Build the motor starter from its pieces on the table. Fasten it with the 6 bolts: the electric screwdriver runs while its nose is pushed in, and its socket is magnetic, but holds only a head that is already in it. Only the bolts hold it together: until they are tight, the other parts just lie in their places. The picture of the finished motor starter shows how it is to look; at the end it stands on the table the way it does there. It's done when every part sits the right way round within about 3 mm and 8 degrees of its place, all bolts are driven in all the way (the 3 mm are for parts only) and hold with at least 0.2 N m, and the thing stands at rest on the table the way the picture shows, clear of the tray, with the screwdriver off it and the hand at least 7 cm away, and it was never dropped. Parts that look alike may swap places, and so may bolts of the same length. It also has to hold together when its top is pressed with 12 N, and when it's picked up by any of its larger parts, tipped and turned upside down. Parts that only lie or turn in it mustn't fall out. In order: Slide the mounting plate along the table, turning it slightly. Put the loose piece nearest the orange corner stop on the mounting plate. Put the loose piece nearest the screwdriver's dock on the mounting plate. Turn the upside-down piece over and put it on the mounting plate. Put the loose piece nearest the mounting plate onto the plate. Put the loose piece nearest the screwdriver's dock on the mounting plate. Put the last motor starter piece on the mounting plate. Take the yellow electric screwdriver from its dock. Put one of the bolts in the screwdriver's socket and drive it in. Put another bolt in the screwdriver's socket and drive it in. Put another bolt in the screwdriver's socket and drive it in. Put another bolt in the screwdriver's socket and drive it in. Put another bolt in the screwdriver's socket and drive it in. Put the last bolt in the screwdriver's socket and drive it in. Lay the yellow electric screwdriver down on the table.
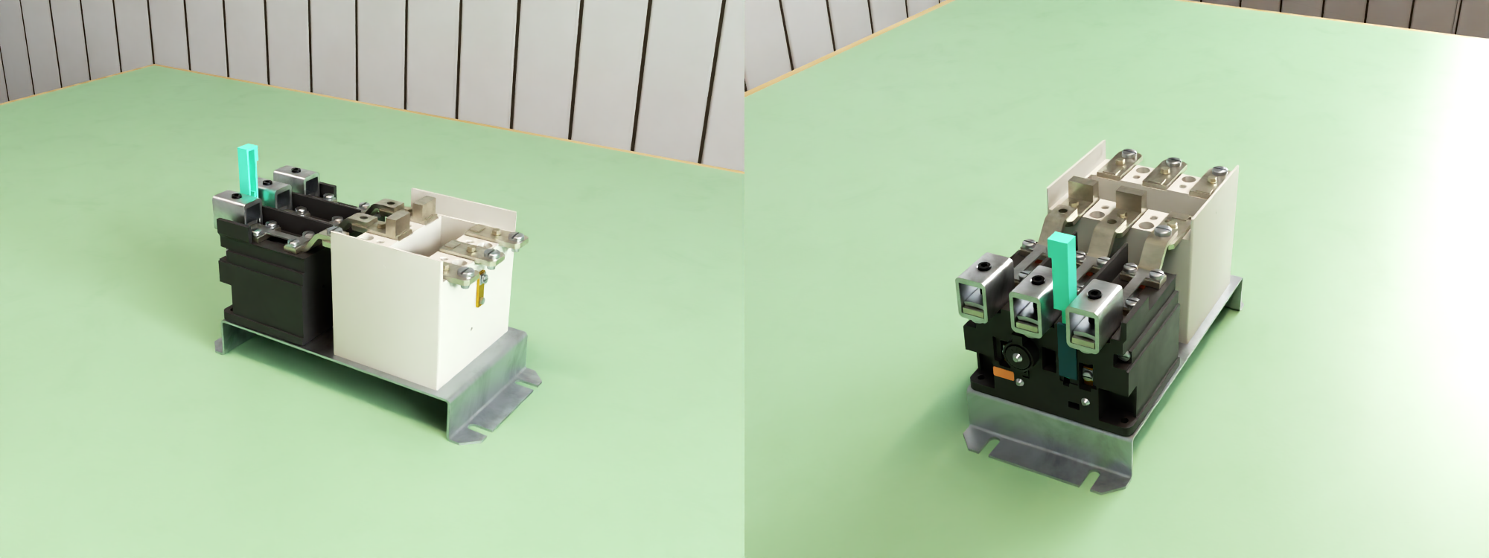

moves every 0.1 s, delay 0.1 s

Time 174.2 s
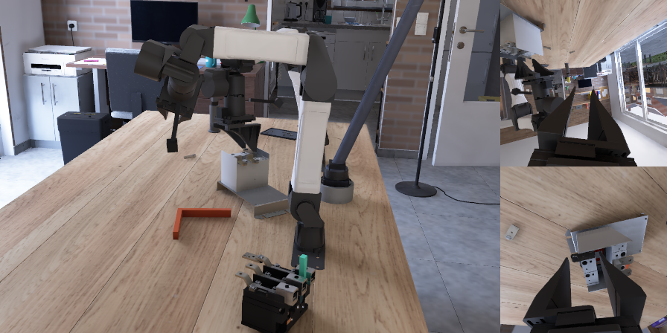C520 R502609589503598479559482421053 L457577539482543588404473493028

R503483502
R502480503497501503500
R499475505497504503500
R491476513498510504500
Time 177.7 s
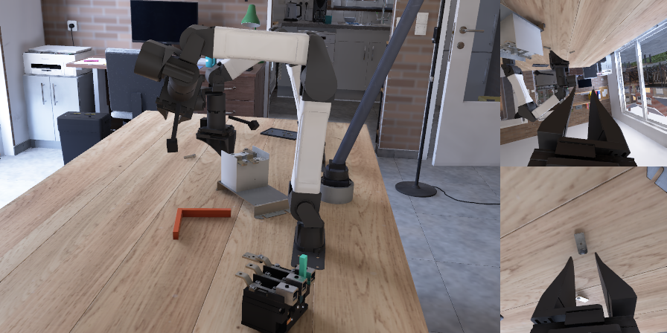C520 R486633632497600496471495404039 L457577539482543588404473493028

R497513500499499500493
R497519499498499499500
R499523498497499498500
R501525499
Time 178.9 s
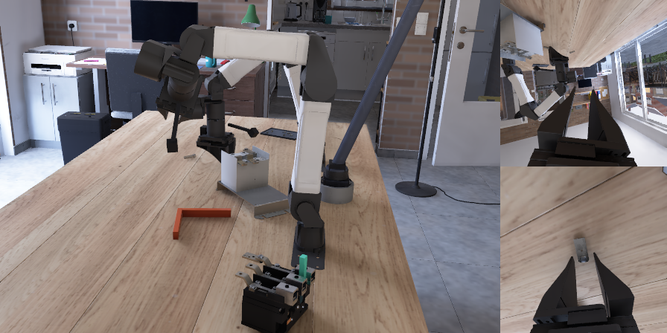C520 R486639632499600495471495404035 L457577539482543588404473493028

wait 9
R495495500499500503466
hold
hold
hold
R495495499
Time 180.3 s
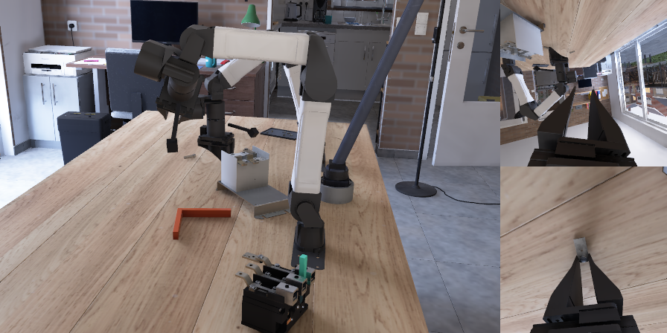C520 R486639632499600495471495404017 L457577539482543588404473493028

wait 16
R495488499499500504500
R496478500
R498473500499501503500
R502471500498501502500
R504466494497504501500
R506461486495508499500
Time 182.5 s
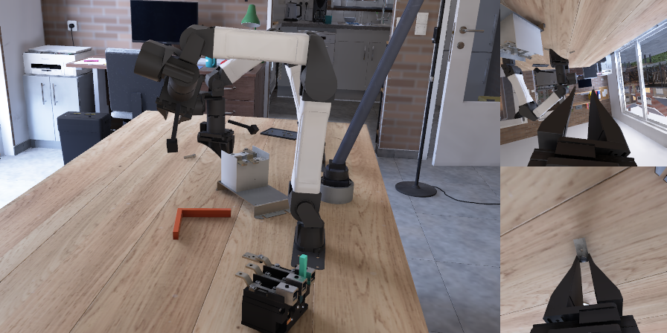C520 R486635632497600495471494404017 L457577539482543588404473493028

R505463474495513495500
R502467461495519491500
R501468449494522489500
R502469440493526487500
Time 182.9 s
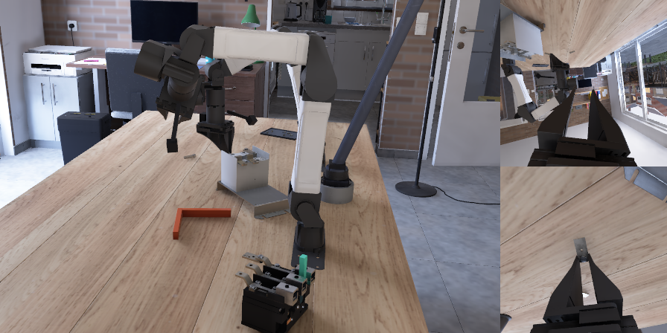C520 R485627627497600492463492408017 L457577539482543588404473493028

R507470437494529485500
R511466436494531484500
R514463435495531483500
R516462436495532483500
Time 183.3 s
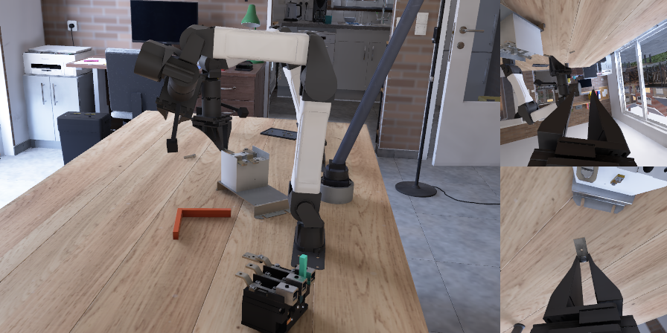C520 R483618610501599486444489418017 L457577539482543588404473493028

R515466437495530483500
R514470439496527484500
R508482444496523487500
R502497452496517490500
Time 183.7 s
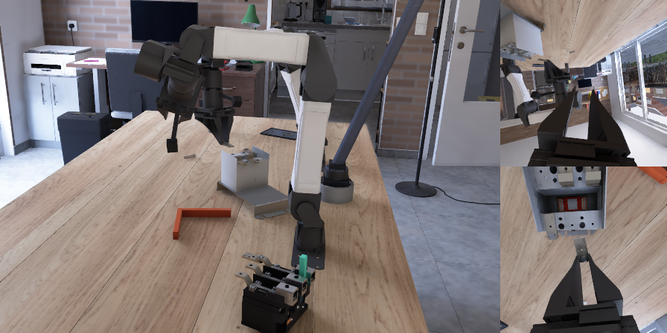C520 R485607591505598479426490433017 L457577539482543588404473493028

R502512468498512491500
R503524485502508491500
R503524493503504493500
R502521497
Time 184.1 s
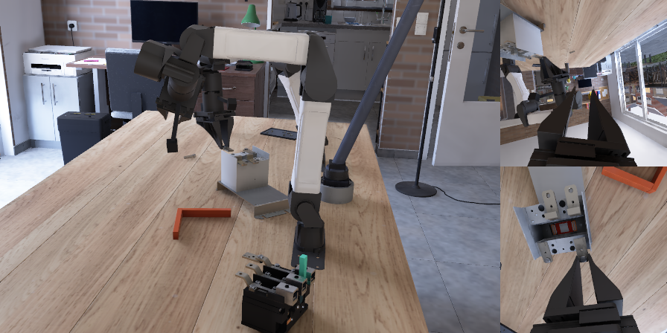C520 R486609583509597478419494442017 L457577539482543588404473493028

hold
hold
R499505497500501499500
R499495499499502501500
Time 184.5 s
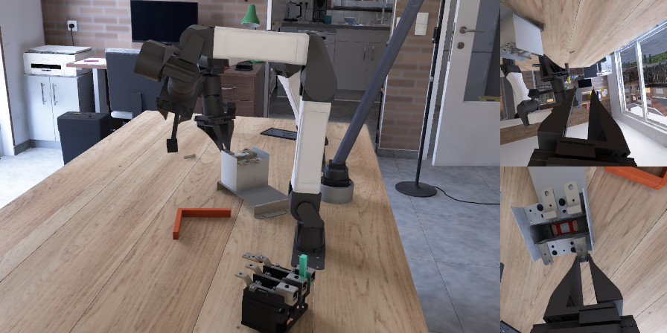C520 R486610584511597479419496442017 L457577539482543588404473493028

R499491500498502501500
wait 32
R500492497498502501500
R501491495497503499500
R501491493496505498500
R500492496497504499500
R499494498499503501500
R499494499
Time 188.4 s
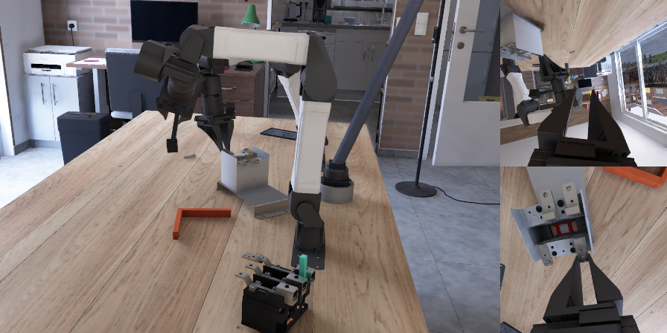C520 R486610584511597479417497444017 L457577539482543588404473493028

hold
hold
R499495500499500502500
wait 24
R499496499
R500504499500500499500
R500513499502500497500
R500515499
R499516499503500496500
R499517501504500496500
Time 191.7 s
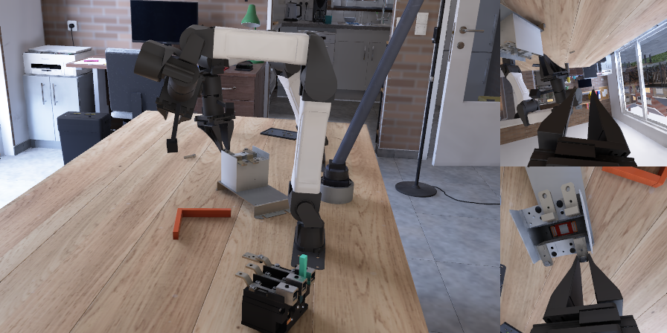C520 R486610583511597479417497444017 L457577539482543588404473493028

R499517503505500497500
R500514503
R499512503
R499507503503500500500
R498501502501500501500
R498499502501500502500
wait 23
R499495501500500502500
R499490500498500503515
R499488500498500503513
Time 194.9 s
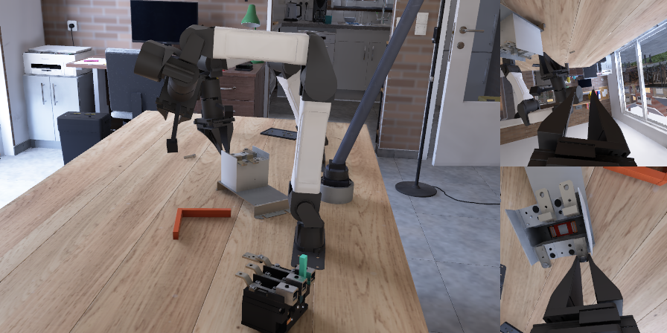C520 R486612584512597480417499444017 L457577539482543588404473493028

hold
hold
hold
hold
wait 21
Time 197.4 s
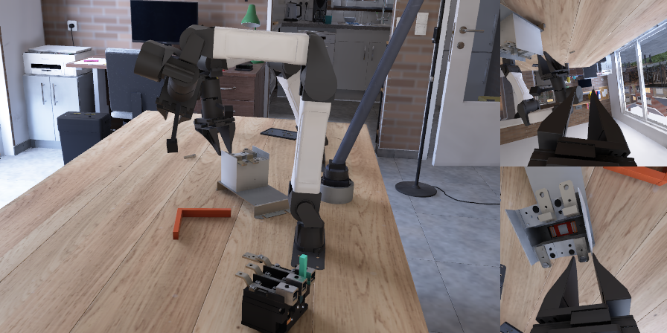C520 R486612584512597480417499444030 L457577539482543588404473493028

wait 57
R499489500498500503500 L498502499499499500500
R500482500497500505500 L500509492496498497500
R501475501495500507500 L502517484493495495500
R501473501 L500524472490492493500
R501474501 L497530460487489492500
R502480501 L497536447485485490500
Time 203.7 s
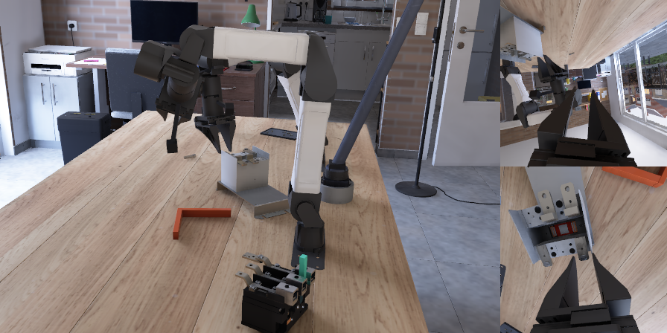C520 R486608584509597478417495445030 L456579536479547586404474491028

R503485502 L498540439483483488500
R504481504497499502500 L503542433482481487500
R504476507496496502500 L508542430482481486500
R497486516500489503500 L514539430482481486500
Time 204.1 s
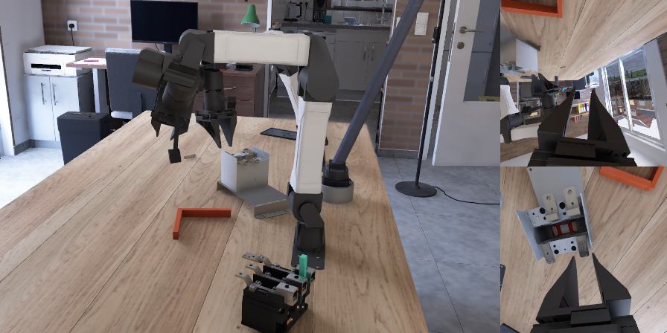C520 R486606584508597477417493445030 L454585520468558575405477478028

R486501527505481505500 L519536430482481485500
R475513540507474506500 L524535431483481484500
R469526552509468506500 L529534431483481483500
R467535562511464505500 L534533431484482483500
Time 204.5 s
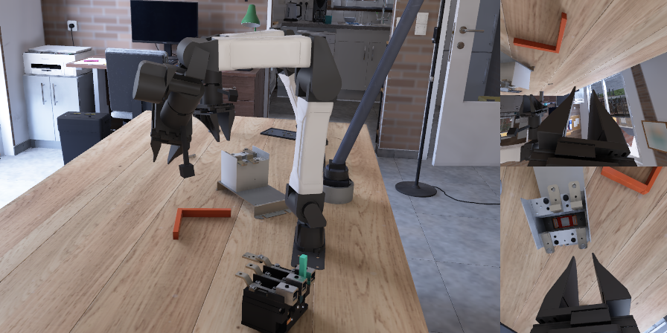C520 R483603588505597477424489437030 L455592503461570560409480464028

R468533567510462505505 L538533432484482482504
R469526569509460505500 L542531434485483481500
R470522569508459505500 L545529438486483480505
R472522570507459504500 L549527441487483479500
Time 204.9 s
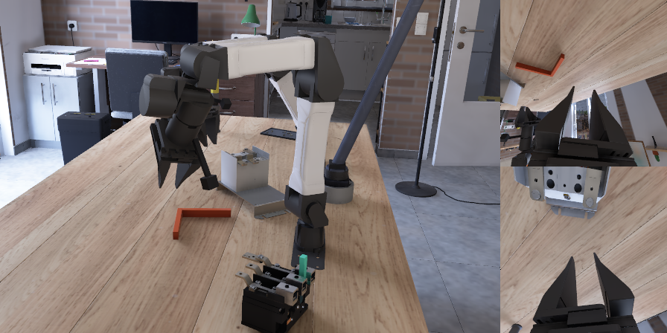C520 R472613606505599486448491415035 L463599482459583539416484447036

R475523572508459501500 L554526445488483478504
R478524574508460500500 L558526448489483478500
R479523574507460498504 L562524452490484478504
R481522574507461498500 L565522456491484477500
